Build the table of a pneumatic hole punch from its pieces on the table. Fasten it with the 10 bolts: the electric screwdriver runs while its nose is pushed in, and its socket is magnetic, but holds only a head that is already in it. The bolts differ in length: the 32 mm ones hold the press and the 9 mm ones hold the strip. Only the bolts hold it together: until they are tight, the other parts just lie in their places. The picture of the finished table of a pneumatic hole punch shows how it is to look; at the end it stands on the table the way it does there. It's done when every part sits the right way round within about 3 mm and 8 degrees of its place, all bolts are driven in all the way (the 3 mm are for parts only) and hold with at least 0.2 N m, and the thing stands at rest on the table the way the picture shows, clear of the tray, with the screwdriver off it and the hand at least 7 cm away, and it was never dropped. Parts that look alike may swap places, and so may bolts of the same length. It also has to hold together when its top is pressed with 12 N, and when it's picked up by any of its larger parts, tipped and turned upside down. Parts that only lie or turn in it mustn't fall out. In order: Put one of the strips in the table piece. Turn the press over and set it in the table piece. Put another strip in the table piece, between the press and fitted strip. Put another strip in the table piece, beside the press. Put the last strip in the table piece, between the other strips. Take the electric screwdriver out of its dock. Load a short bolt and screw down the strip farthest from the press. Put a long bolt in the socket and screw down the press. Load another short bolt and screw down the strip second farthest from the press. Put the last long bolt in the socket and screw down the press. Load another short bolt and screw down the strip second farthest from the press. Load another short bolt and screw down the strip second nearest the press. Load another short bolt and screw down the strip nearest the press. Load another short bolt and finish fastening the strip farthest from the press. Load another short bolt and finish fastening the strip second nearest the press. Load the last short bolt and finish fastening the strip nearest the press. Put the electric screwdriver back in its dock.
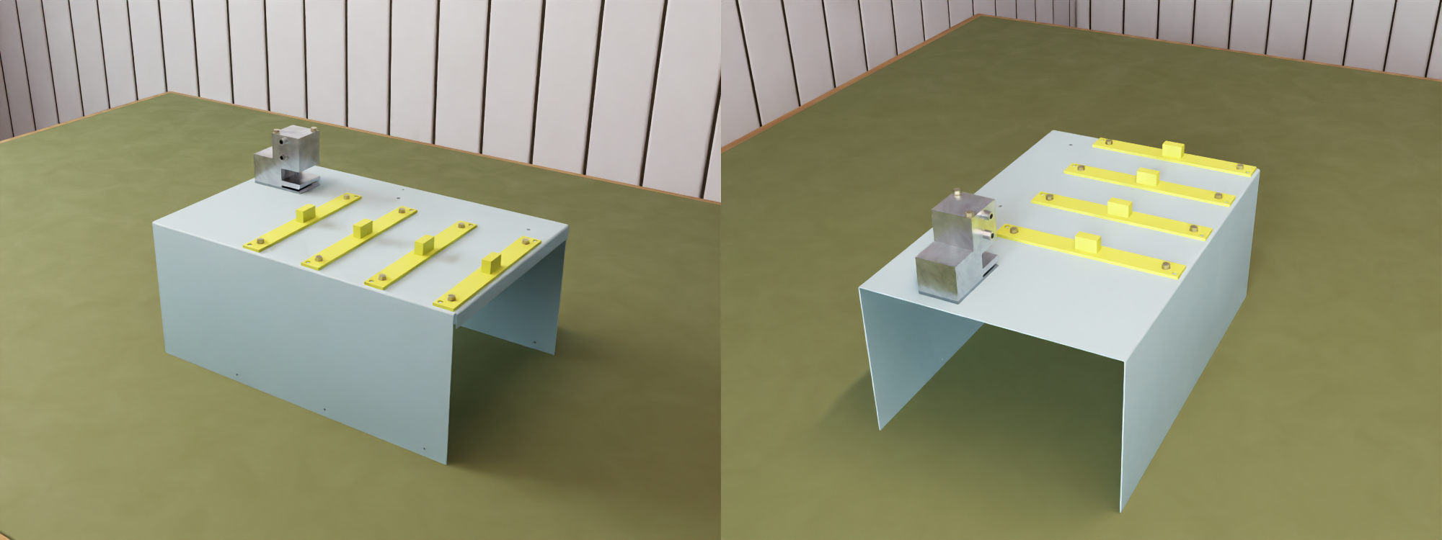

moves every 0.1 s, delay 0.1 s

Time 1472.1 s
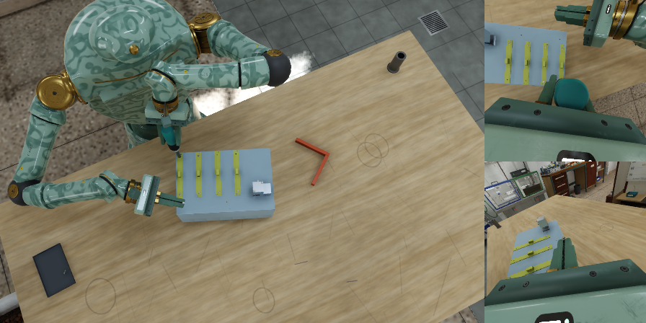C572 R455785314594529484483500401002e335790325 L446771356497588453400501508033e519728393

hold
L500503501
hold
hold
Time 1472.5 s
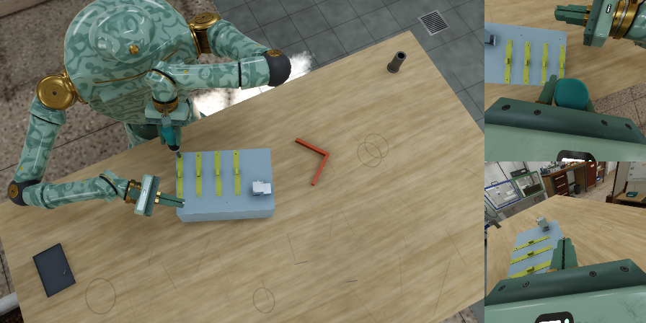C572 R455785314594529484483500401002e335790325 L446771356497588453400501508033e519729393

L501502501
hold
L500503501
hold
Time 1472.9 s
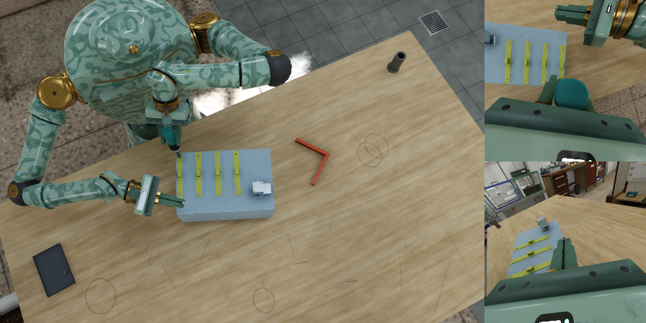C572 R455785314594529484483500401002e335790325 L447771356497588453400501508033e520729393

hold
hold
hold
hold
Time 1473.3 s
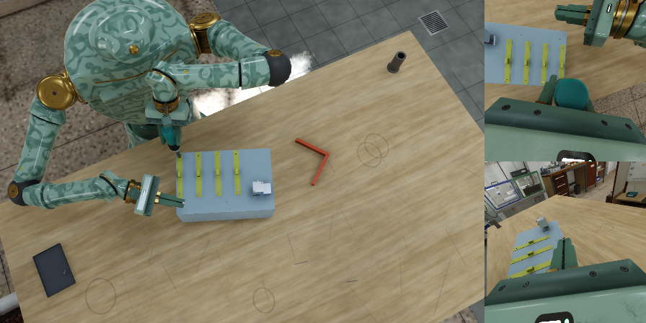C572 R455785314594529484483500401002e335790325 L446771356497588453400501508033e520729393

L499503501
hold
hold
L500503500
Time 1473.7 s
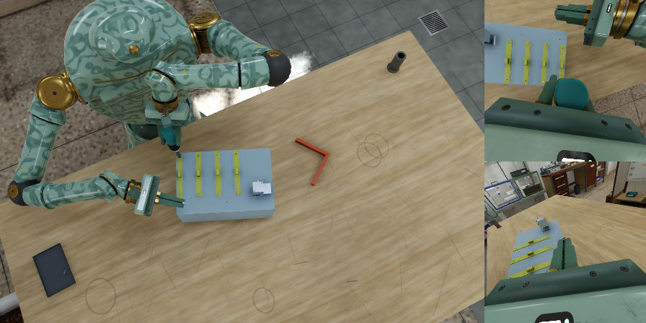C572 R455785314594529484483500401002e335790325 L446772356498588453400502508033e519728393

hold
L500503501
L500504501
hold
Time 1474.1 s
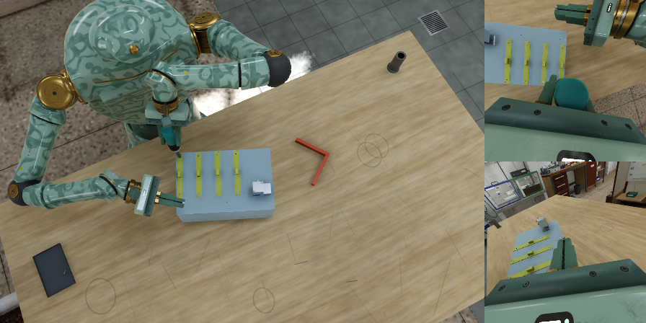C572 R455785314594529484483500401002e335790325 L446772356497588453400501508033e519729392

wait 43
L500502501
L500499501
L500492499
L500485495
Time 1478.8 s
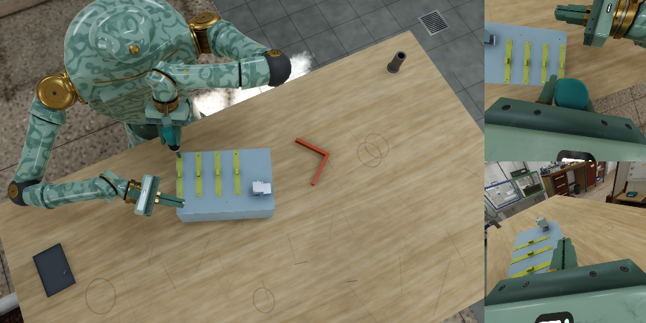C572 R455785314594529484483500401002e335790325 L446771356497588453400501508033e519728393

L502477488e497496500
L503471482
L505470475
L507471468
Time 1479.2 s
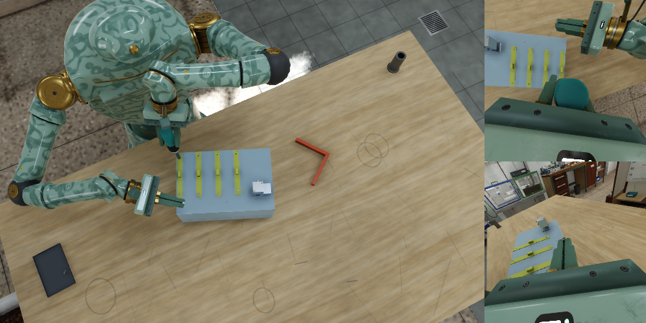C572 R455785314594529484483500401002e335790325 L448761350497589454400501508033e518726393

L509472464
L510471462
L508471463
L506471463e483499488
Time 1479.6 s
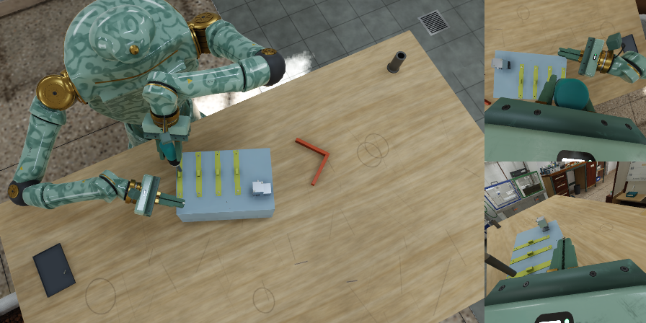C572 R455785314594529484483500401002e335790325 L451751336497589455400501509033e514725391

L505475464
L506481466
L506489471
L504495476
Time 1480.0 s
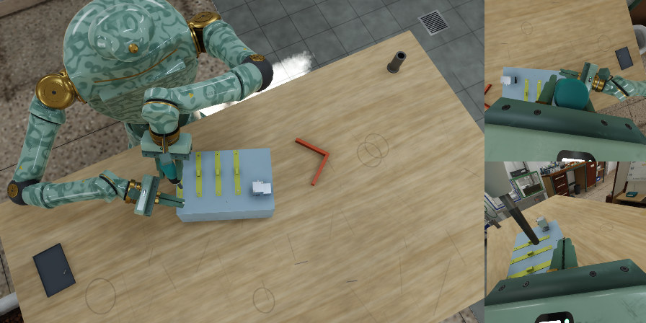C572 R455785314594529484483500401002e335790326 L454741320497589455400501508033e506724385

L502499483
L501500490
L501500496
L500499499
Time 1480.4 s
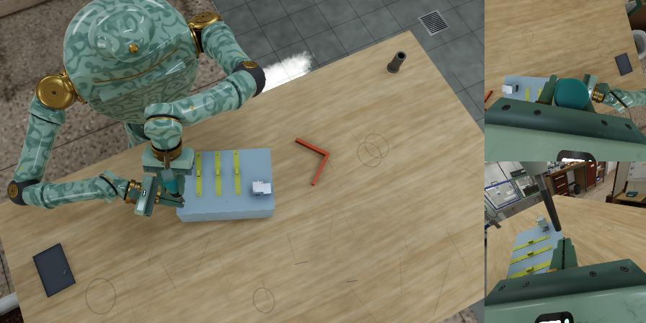C572 R455785314594529484483500401002e335790326 L455740311498589454400502508033e502726382

hold
hold
hold
hold
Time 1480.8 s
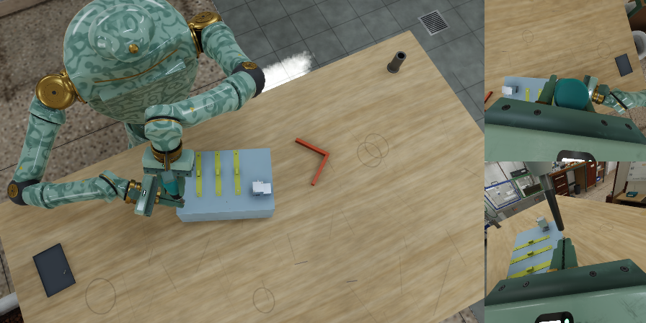C572 R455785314594529484483500401002e335790326 L455740311498589454400502508033e502726382

hold
hold
R500499501500500500508
hold
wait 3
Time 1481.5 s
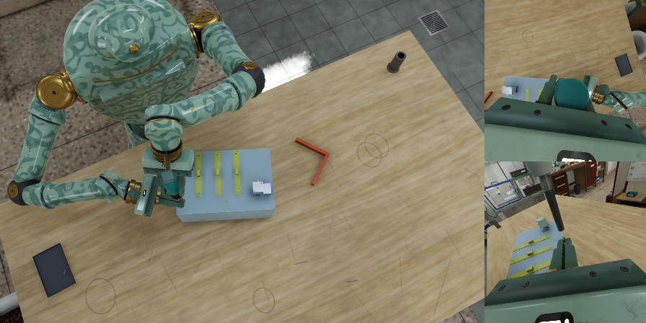C572 R456785314594529484483500401002e335790326 L455740311498589454400502508033e502726382

hold
R499500501500500500508
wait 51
L499500502
L499503502
L499505502
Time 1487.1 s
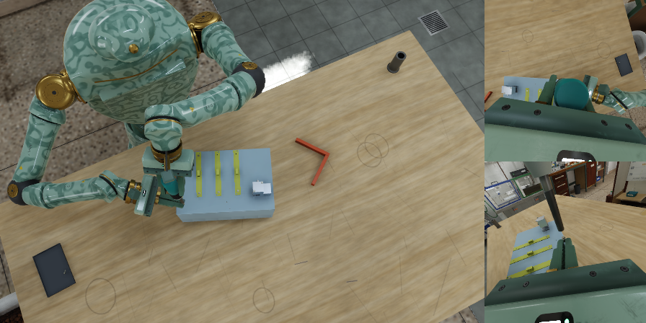C572 R455786314594529484483500401002e335790326 L455741311498589454400502508033e502727382

L499506502
R500498501 L499505502
L500503502
hold
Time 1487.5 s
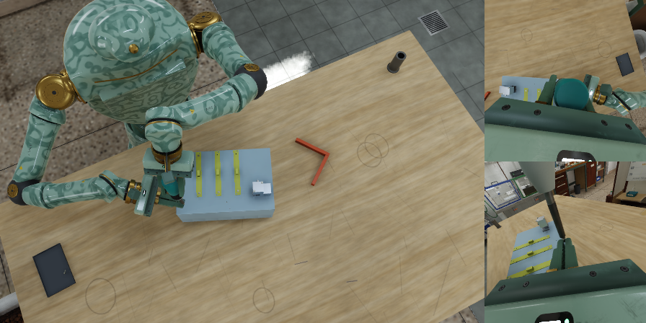C572 R455785314594529484483500401002e335790326 L455744312498589454400502508033e503728382

L499500501
L498500500
L499501500
L500501500
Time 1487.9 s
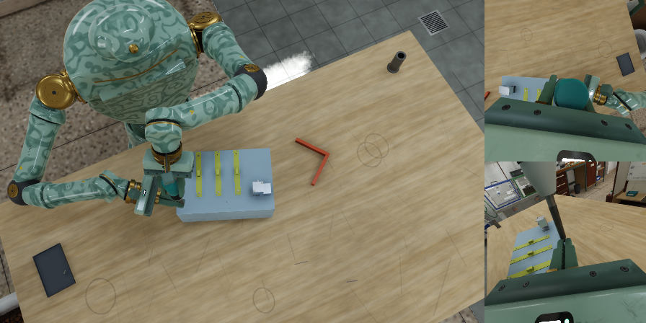C572 R455786314594530484483500401003e335790326 L455745311498589454400502508033e503728382

L502500501
L502500502
L501500503
L500500504
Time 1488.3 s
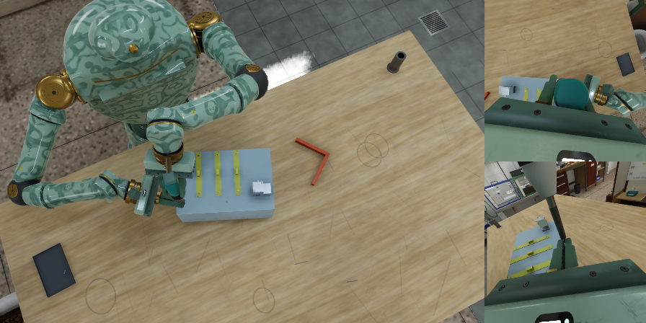C572 R455786314594530484483500401003e335790326 L455745312497589454400501508033e504729382

L498500504
L497500503
L497500501
L497500499
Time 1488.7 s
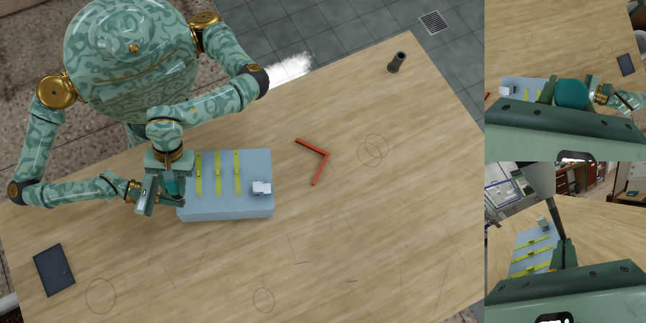C572 R455786314594530484483500401003e335790326 L455745312498588453400502508033e504728382

L499500498
L501500499
L502500500
R500498501 L502500502
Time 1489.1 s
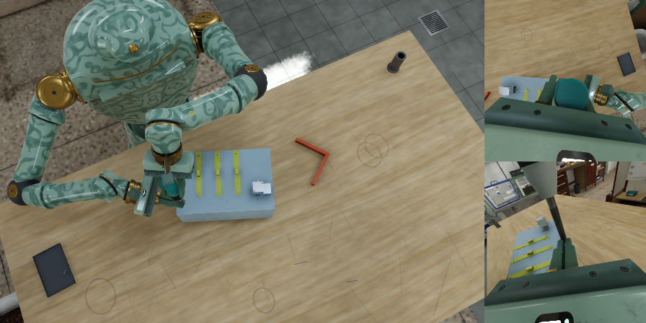C572 R455786314594530484483500401002e335790326 L455745311498589454400502508033e504729382

L501501502
L500502501
R500498501499500497500 L499502501
R500498501498500492500
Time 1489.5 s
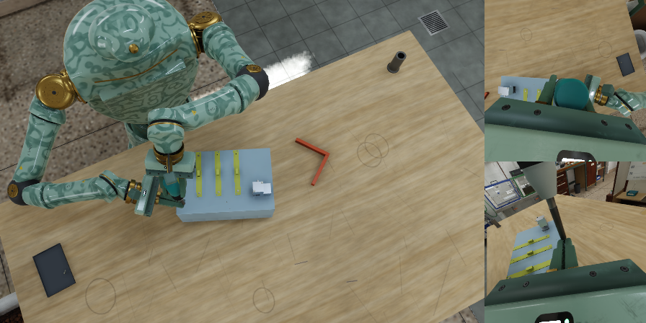C572 R455786314594530484483500401002e335790326 L455746312497589454400501508033e504729382

R500498500498500488500 L498500501
R499498500498500486500
R500498500497500486500
R501498500497500487500 L500500501
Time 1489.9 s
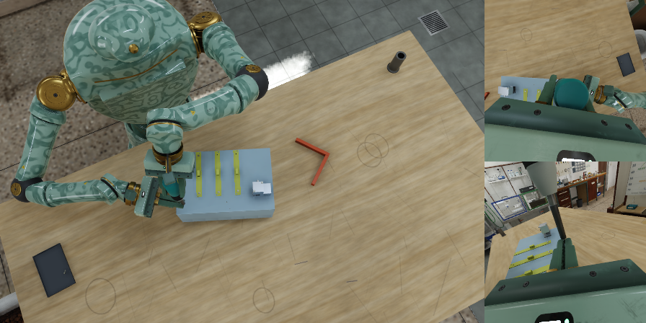C572 R455786313598513484483500401003e333796330 L455746311497589454400502508033e504729382

R501498500498500490500
L500501501
R499498501500501498500 L500503502
L500503502
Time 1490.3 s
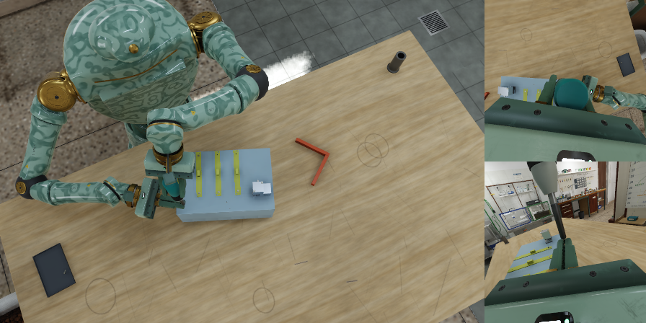C572 R456786313599502483483500401003e333802333 L455746311497588453400501508033e504729382

L500503502
hold
hold
L500501501
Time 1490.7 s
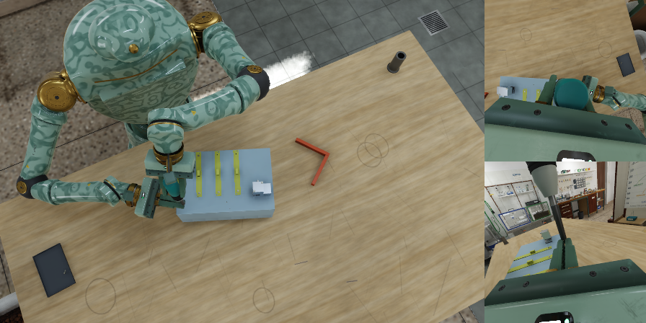C572 R456786313598502483483500402003e333803334 L455747312497588453400501508033e505730382

L500500501
L500497501
L499496501
hold
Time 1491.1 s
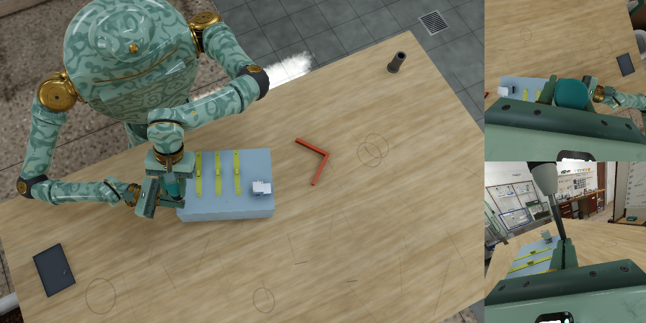C572 R456786313598502483483500401003e333803334 L455746312497588454400501508033e505729382

hold
hold
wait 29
R500499500500500500514
R500500500500500500507
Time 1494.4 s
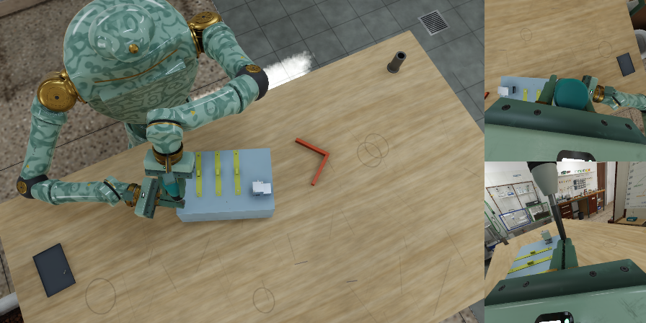C572 R456786313598502483483500401002e333803334 L455746312497589454400502508033e504729382

hold
R498500501 L500498501
R496500502
R490502501502500501500
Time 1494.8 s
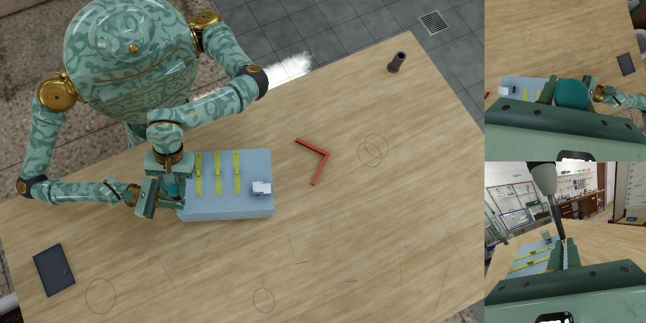C572 R455786313598502483483500401009e333803334 L455746312497589454400501508033e504729382

R482505498505500503500
R475509495510501506500
R471513492515502508500e470472500
R468516489518502510500 L500497502
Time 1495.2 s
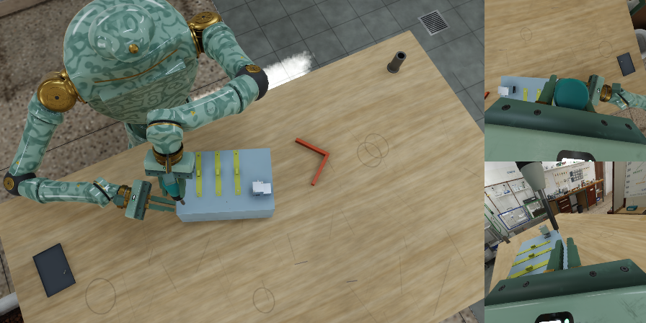C572 R445790311598512482481513403009e322795335 L455746312498589454400502508033e504729382

R467518485521503512500 L501496504
R465518483523505513500 L504497511
R464517484523507514505 L508502521
R464516485522508514500 L514507531
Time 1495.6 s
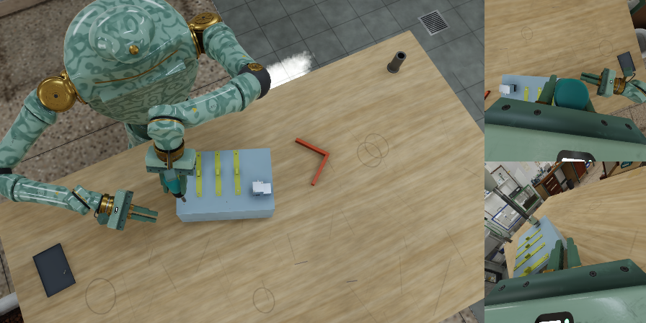C572 R430798304592536483469539414014e311782337 L457746316498589454400502508033e508729384

R464517486521508514497 L517510539e533506520
R465517486520510513500 L519512543
R464517486520511513500 L519513545
R463516485520512514500 L519513545
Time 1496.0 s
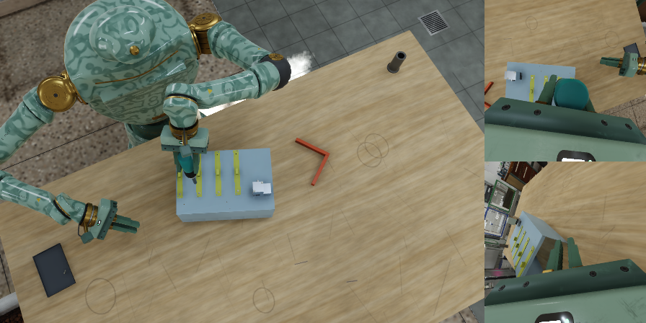C572 R416805299582555485451554432011e307777339 L464751331497588453400501508033e519731391

R462517484519513515500 L521514544
R462517483518515515500 L522515541
R462517484517516515500 L520515538
R462516485516516515500 L516514531
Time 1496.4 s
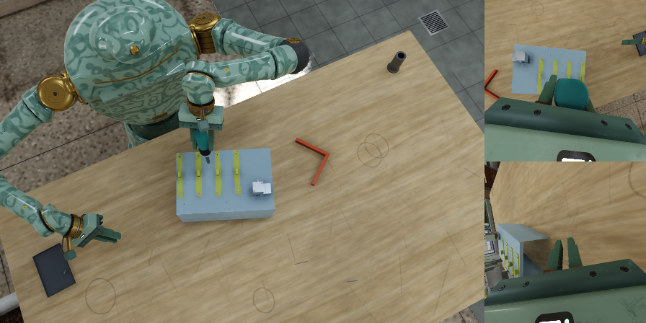C572 R400812292566574488428557461011e305774340 L473758349497588453400501508033e533734405

R462516485515517515500 L512514524
R463517485513518516500 L507513515e509512510
R464518485512519516500e506497493 L502510507
R465518484511519516500 L500505502
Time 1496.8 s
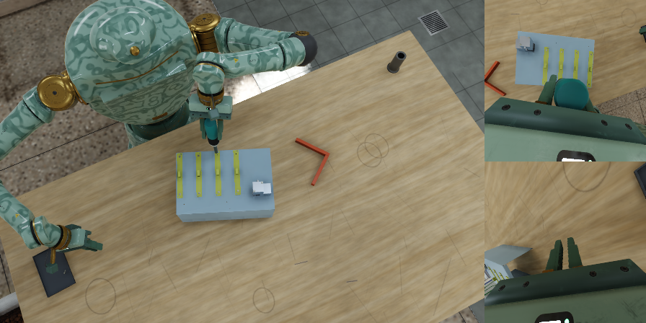C572 R383819286545589492411545493011e306773339 L477764358497589454400501508033e539738414

R463516483510520516500
R462517484509520517500
R462515483507520517500 L500499500
R464515484505519516500
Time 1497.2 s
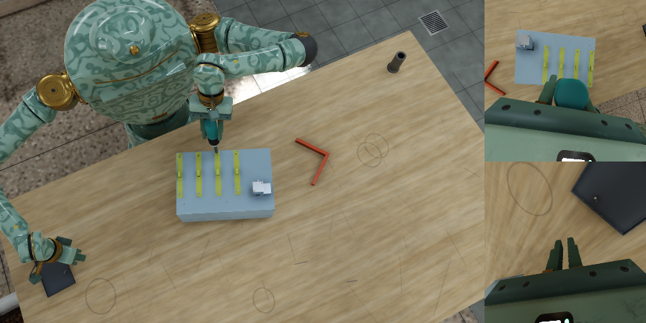C572 R365827278519598497406519530011e310772335 L477765358497589454400501508033e540739414

R468516486504517514500
R475517489503514512500
R484518492502509509500
R491516495501505505500
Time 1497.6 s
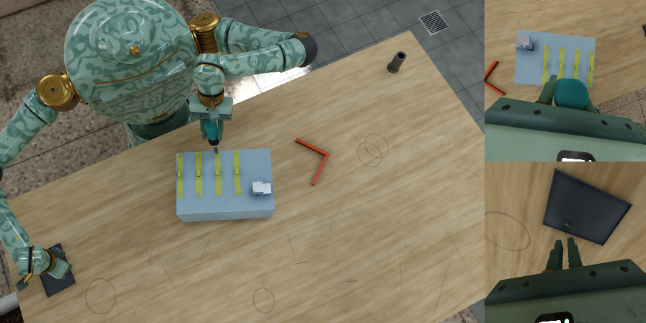C572 R355833273503600500412503548011e313773333 L477765358497589454400501508033e540739414

R497511498
R499506499
hold
hold
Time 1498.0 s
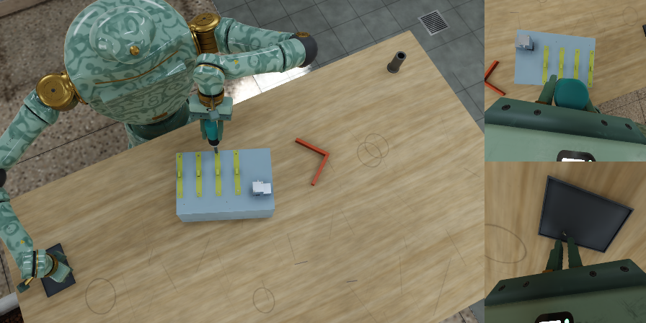C572 R354837272500600501414500551011e315775332 L477765358497589454400501508033e540739414

hold
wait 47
R499500499 L500500501
R497500496 L501501501
R495501493 L501503501
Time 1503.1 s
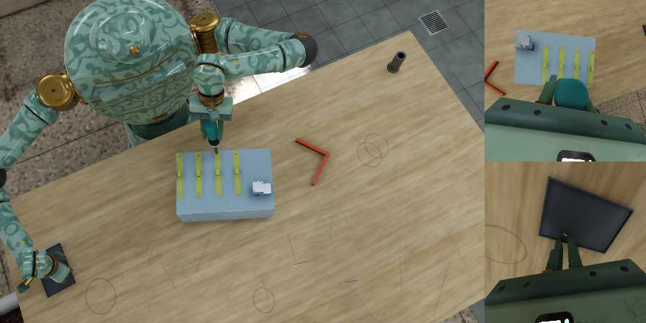C572 R353837271500600500414500551011e315775331 L477766358497589454400501508033e540740414

R494501491499501500500 L500504501
R494502491 L499504501
R495502493 L499503502
R497502496 L499502502
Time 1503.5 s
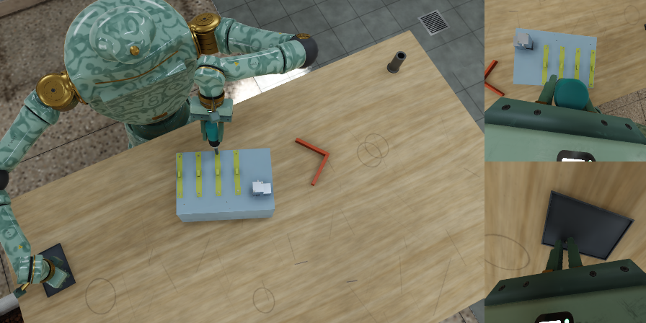C572 R351838268500600500414500551011e317775331 L477768358497589454400501508033e540741414

R499502499 L500501501
R499503500 L500501501
R499503501
R500502501 L499501501
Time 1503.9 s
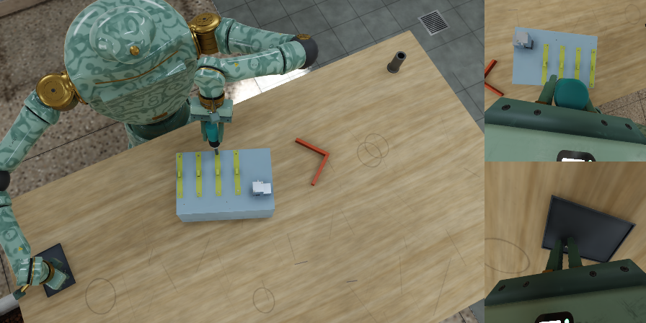C572 R351840267500600500414500551011e317776330 L477769358497589454400501508033e541742414

R500501501 L499501501
R500501501
R500501501500500500503
hold
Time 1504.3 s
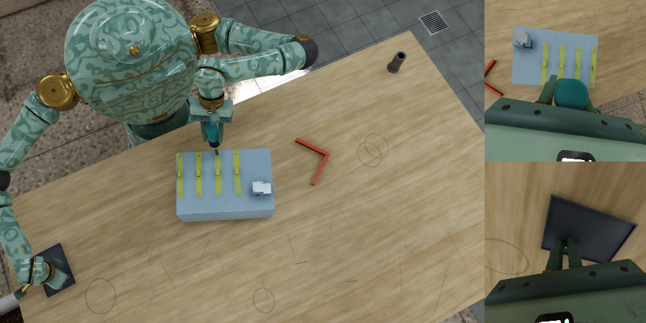C572 R351841267500600500414500551014e317776330 L477770358498589454400502508033e541742414

R500500500500500500493 L500498501500500501500
hold
hold
R499499501
